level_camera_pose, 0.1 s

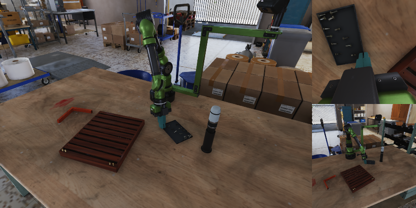R 36 568 673, 10 98 -15, -87 1 -50, 3. Camera 586, 0 54 84, 100 -1 0
R509642418510598485413501450003

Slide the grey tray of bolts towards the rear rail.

R506642420509598485413500451007
